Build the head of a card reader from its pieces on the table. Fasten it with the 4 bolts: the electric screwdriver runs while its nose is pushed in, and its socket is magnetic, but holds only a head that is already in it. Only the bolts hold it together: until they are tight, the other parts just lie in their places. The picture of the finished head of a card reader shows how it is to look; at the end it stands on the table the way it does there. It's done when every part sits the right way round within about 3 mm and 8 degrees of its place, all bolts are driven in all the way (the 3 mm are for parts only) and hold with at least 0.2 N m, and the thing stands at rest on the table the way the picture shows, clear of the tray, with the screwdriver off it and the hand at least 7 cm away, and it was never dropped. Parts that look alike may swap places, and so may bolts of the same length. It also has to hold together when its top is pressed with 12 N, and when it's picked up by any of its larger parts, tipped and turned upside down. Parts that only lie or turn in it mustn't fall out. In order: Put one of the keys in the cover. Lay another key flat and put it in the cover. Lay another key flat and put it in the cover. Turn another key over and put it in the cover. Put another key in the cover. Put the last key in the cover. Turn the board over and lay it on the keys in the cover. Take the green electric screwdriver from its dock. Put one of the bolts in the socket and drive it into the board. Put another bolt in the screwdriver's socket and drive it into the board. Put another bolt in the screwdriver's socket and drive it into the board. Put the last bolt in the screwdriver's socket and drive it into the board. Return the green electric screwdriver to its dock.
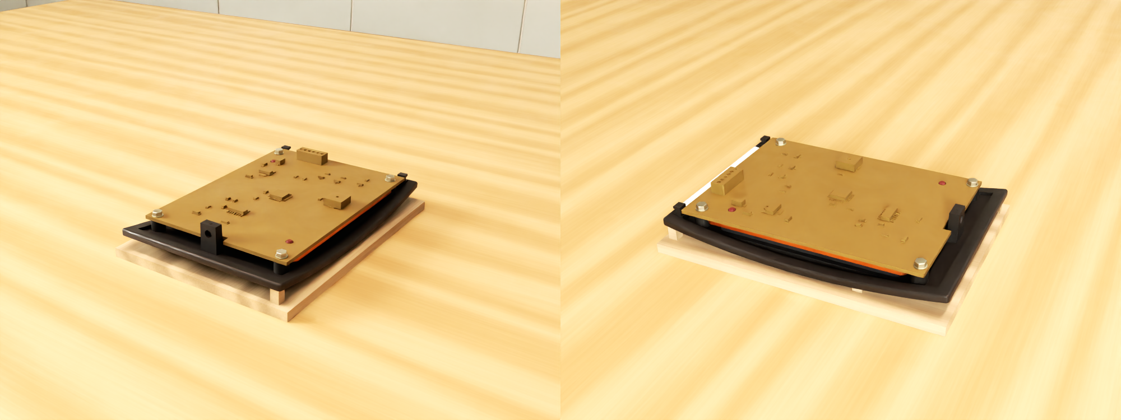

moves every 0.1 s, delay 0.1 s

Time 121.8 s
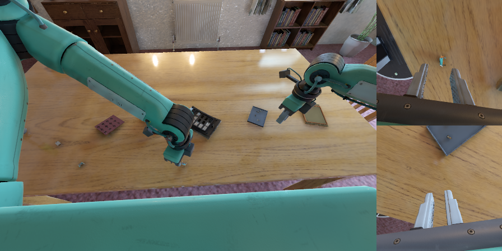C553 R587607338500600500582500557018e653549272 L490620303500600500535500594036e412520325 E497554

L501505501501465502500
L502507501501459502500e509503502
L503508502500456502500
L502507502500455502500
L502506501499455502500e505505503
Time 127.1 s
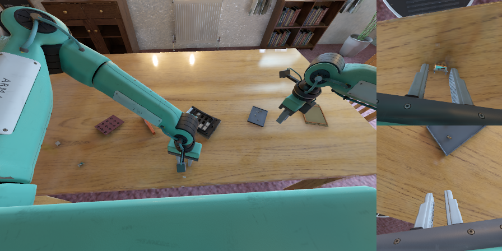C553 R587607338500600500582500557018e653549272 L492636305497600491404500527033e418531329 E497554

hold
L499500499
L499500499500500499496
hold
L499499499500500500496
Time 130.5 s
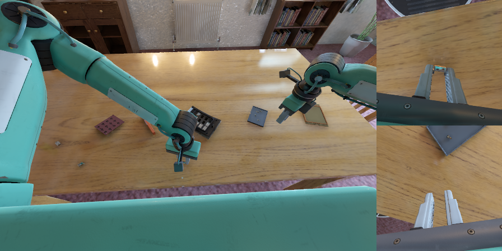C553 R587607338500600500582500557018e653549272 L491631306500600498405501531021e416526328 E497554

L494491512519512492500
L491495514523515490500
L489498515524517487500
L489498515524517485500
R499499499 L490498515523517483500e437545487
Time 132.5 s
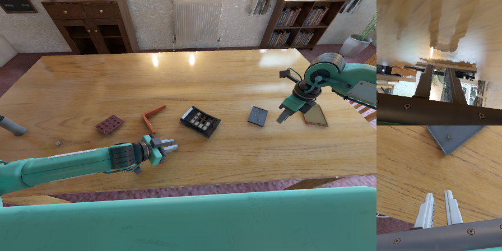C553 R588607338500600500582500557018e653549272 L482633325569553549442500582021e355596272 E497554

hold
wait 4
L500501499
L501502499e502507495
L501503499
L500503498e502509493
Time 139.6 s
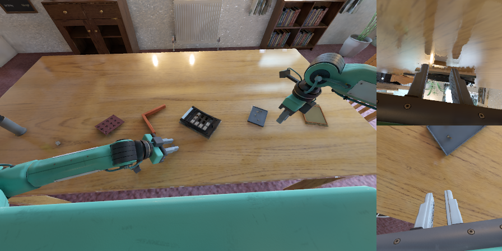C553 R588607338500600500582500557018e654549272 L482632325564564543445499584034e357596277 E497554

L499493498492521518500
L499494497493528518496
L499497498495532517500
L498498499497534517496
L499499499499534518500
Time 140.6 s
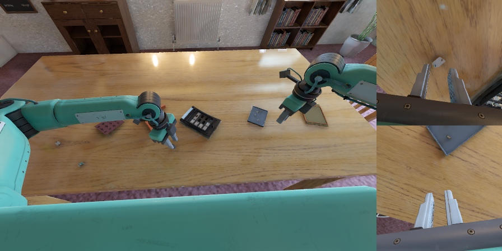C553 R588607337500600500582500557018e653549272 L481630323520597490550498586029e380571314 E497554

L498500499509528511500
L498500499508523509500
L498501499505515506500
L499501500503509503500
hold
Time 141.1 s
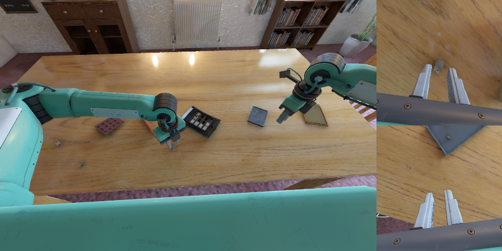C553 R588607337500600500582500557018e653549272 L480631324501600499581500559026e387566319 E497554

L499500499501501500500
hold
hold
L499499499500500500500
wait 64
L500500499
L500501499
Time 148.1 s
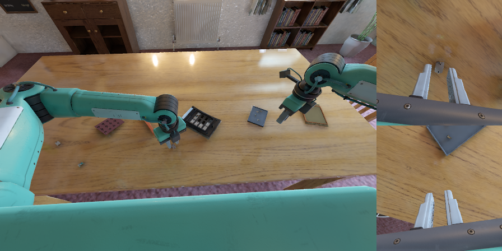C553 R588607337500600500582500557018e653549272 L480631324500600500582500557026e387566319 E497554

L500503499500500500503
L500506498
L500508497501500500497
L500509497
L500509498
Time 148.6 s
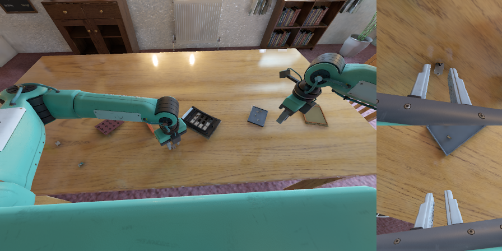C553 R588607337500600500582500557018e653549272 L480634323500600500582500557024e388568319 E497554

L500506499
hold
L499500499
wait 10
L499498499
hold
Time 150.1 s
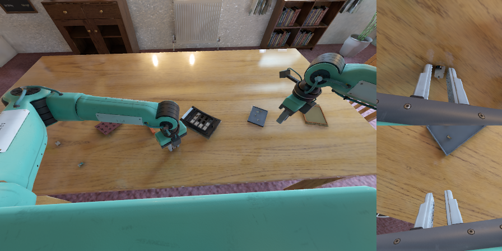C553 R588607337500600500582500557018e653549272 L481636323500600500582499557024e388569319 E497554

hold
L500500499
hold
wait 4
L499499499500500500495
hold
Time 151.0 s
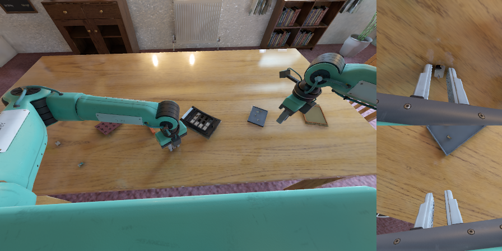C553 R588607337500600500582500557018e653549272 L481636323500600500582500557024e388569319 E497554

hold
L499499499500500500495
hold
L499499500500500500496
hold
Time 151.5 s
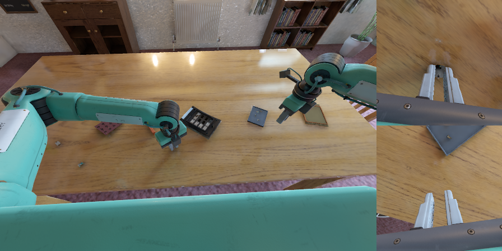C553 R588607337500600500582500557018e653549272 L480636323500600500582500557014e388569319 E497554

L500500499500500500496
L500500499500500500505
hold
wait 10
L499498499
L499494499
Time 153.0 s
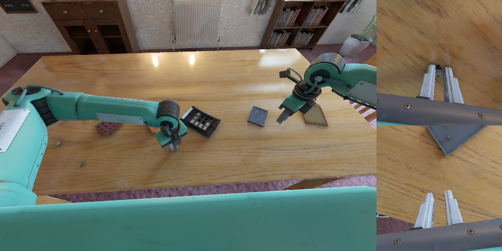C553 R588607337500600500582500557018e653549272 L481636323500600500582500557014e389569319 E497554

L500488500500501500500
L502481501500502500500
L506477505500506500500
L511473510500512500500
L516474518500519500500
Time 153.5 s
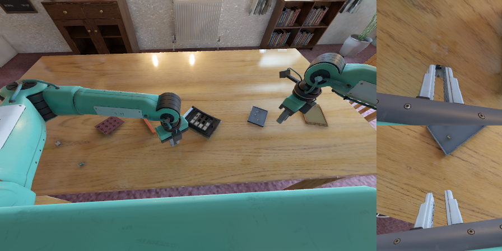C553 R588607337500600500582500557018e653549272 L483626325500600500587500549014e391564322 E497554

L521479525500527500500
L526484532500533499500
L530489537501536499500
L532495538501537499500
L533502538501538500500
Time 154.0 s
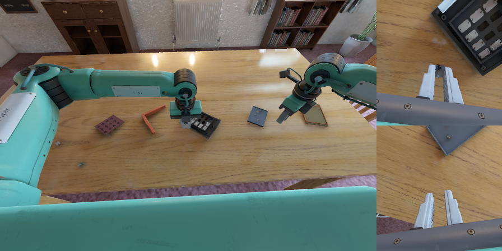C553 R588607337500600500582500557018e653549272 L496619341501600500600499499014e402558327 E497554

L529508534501535500500
L523513530501530499500
L515515524500523499500
L510515516500516500500
L506513508501509500500
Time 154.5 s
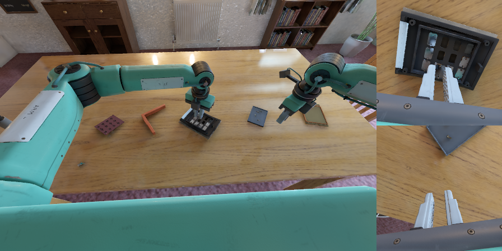C553 R587607337500600500582500557018e653549272 L509626357500600499584499446014e420560331 E497554

L502510502
L499506499
L498502499
hold
hold
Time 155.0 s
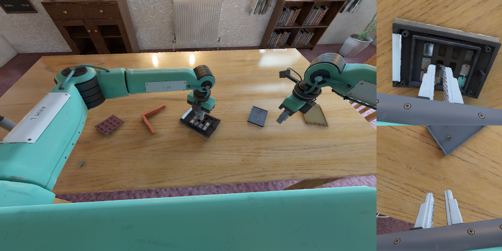C553 R587607337500600500582500557018e653549272 L510629358501600500582499443014e421562331 E497554

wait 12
L499500499500501500500
L499502498
L499504498
L499504498501500500500
L499504498
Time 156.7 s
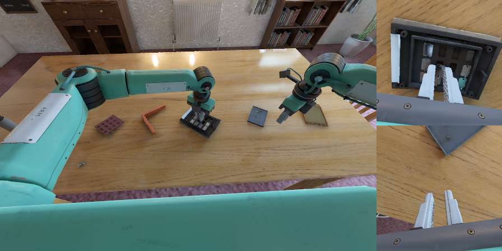C553 R587607337500600500582500557018e653549272 L509631358500600500582500443014e421563331 E497554

L499503498
L499503499
L499502499
L499502499
L499501499
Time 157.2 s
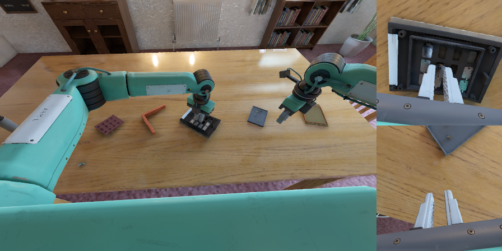C553 R587607337500600500582500557018e653549272 L509633358500600500582500443014e421564330 E497554

L500501499
L500501499
L500501499
L499499499
hold
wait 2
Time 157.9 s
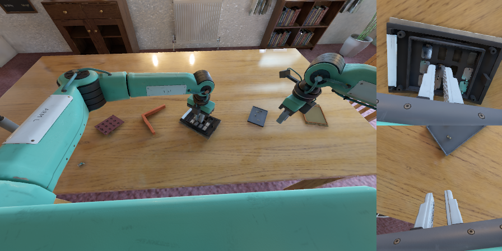C553 R587607337500600500582500557018e653549272 L510633358500600500582500443014e421564330 E497554

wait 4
L500499499
hold
L499500499
hold
L499500500
hold
L499500499
hold
L499500498
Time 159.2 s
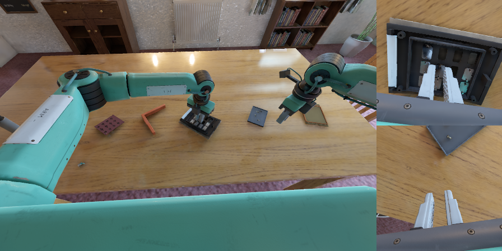C553 R587607337500600500582500557018e653549272 L509633358500600500582500443014e421564330 E497554

hold
L500500498
hold
L500500499
hold
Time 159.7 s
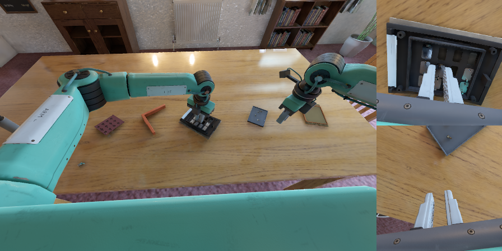C553 R587607337500600500582500557018e653549272 L510633358500600501582500443014e421564330 E497554

hold
L499499499
hold
hold
hold
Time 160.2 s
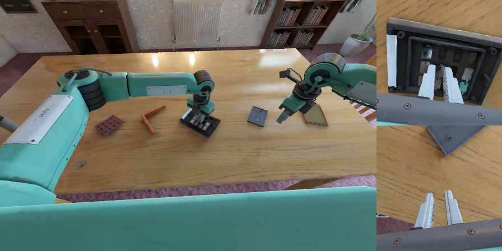C553 R587607337500600500582500557018e653549272 L509633358500600500582500443014e421564330 E497554

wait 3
L499500499500500500514
L499500499500500500504
L499500499
hold
hold
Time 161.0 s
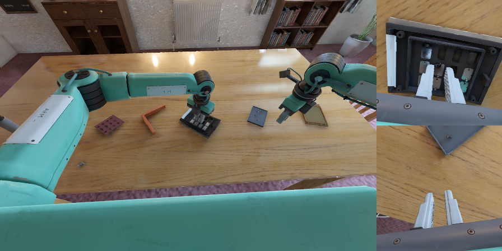C553 R587607337500600500582500557018e653549272 L510633358500600500582500443018e421564330 E497554

hold
hold
hold
hold
hold
hold
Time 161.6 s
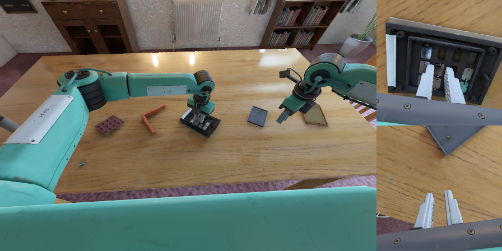C553 R587607337500600500582500557018e653549272 L510633358500600500582500443018e421564330 E497554

hold
hold
hold
hold
hold
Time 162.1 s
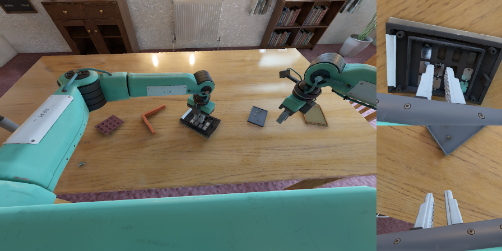C553 R587607337500600500582500557018e653549272 L510633358500600500582500443018e421564330 E497554

hold
hold
hold
hold
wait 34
L499497499
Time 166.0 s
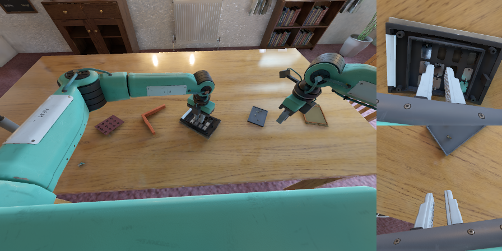C553 R587607337500600500582500557018e653549272 L510633358500600500582500443018e421564330 E497554

L498493499
L497487498500499500500
L495482497500497500504
L489478493500492500500
L481476489500487500505
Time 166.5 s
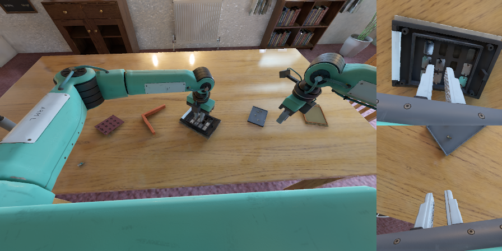C553 R587607337500600500582500557018e653549272 L508628357500600500584500445022e418561330 E497554

L471476487500480500500
L462478485500474500505
L458479482500471500500
L457479480499469500503e458487487
L457481479499469500500
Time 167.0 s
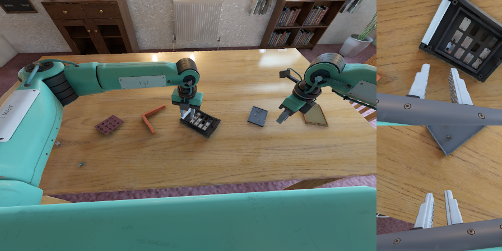C553 R587607337500600500582500557018e653549272 L491616349500600501599500485035e398554326 E497554

L455485479500468500500
L454490478500468500500
L454493477499468500500
L454496476499469500500
L453498476499468500504
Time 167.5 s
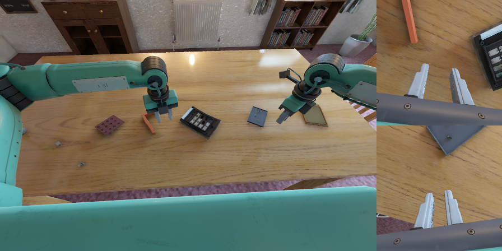C553 R588607337500600500582500557018e653549272 L468610338501600501591499541035e375552313 E497554

L452499477500468500500
L453500478500469500497
L452501478499469500500e461498459
L451502478499468500500
L450502477500468501500
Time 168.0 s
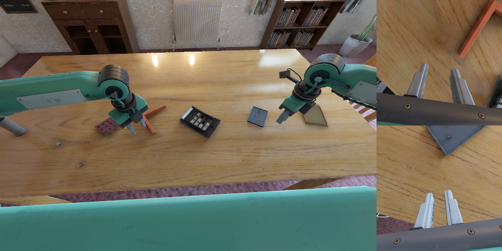C553 R588607337500600500582500557018e654549272 L443610327501600500553499585036e353551292 E497554

L451502477500469501500
L450501477499469500500
L452500478499470500500
L453502478500469500500
L455504477500469501500e483496442
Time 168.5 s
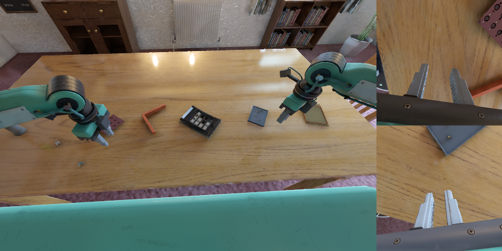C553 R588606338500600500582500557018e654549272 L417611315500600500498500600036e338552261 E497554

Re499498502 L456506477500469501500
L457507477500470500500
L458508479500471500500
L460508483500474500500
L467510487500478500500
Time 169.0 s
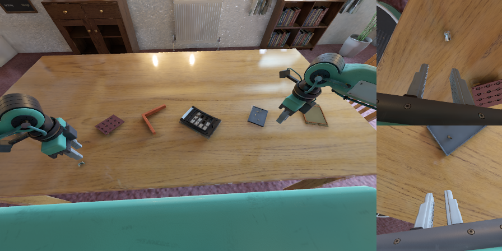C553 R588607338500600500582500557018e654549272 L395615304500600501446500584036e334550231 E497554

L475510490500483501500
L486507493500490501500
L494504496500495500500
L498502498
hold
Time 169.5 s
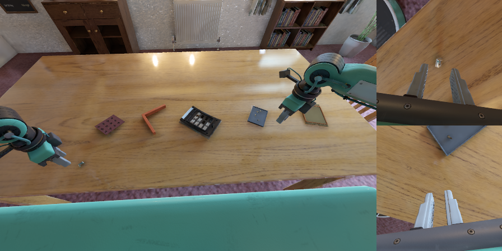C553 R588607338500600500582500557018e654549272 L385619300500600500428500570036e335549223 E497554

hold
hold
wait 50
L500500499500502500500
L500501499500506501500
L501502500500512501500
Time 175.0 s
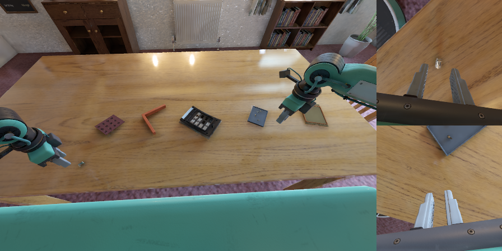C553 R588607338500600500582500557018e654549272 L385620300500600500431500572036e334549224 E497554

L502504501499519501500
L503506502499527501500
L504507502499534502500
L504507501500539502500
L503508501500540502500
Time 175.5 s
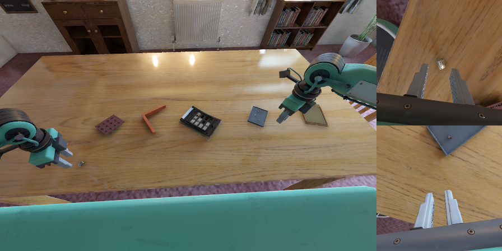C553 R588607338500600500582500557018e654549272 L387623301497600500477499597036e334550228 E497554

L503508501500541502500
L504508502500541502500
L504508502501540502500
L504509501501538502500
L503509501501532502500
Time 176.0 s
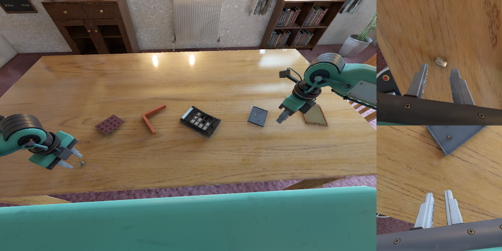C553 R588607338500600500582500557018e654549272 L388628303494600504547499588036e334551230 E497554

L503508501501525501500
L502506500500517501500
L501504499500510501500
L501503499500504500500
hold
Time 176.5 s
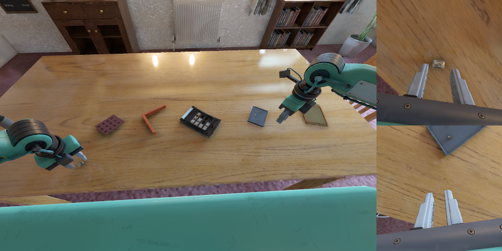C553 R588607338500600500582500557018e654549272 L389631303494600506570500571036e334552232 E497554

hold
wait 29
L500501499
L500503499500501500503
L499507499
L498510499501501500497
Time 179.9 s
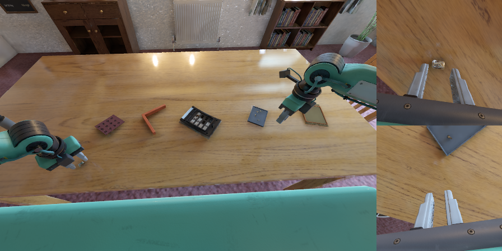C553 R588607338500600500582500557018e654549272 L389632303494600506570500571039e334552232 E497554

L499511498501501500500
L499508497
L500503498500501500500
L500500499
hold
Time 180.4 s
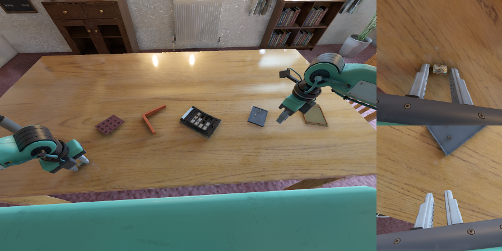C553 R588607338500600500582500557018e654549272 L389636303494600507572499570033e334552232 E497554

L500499499500500500496
hold
L500499499500500500496
hold
L500500499500500500496
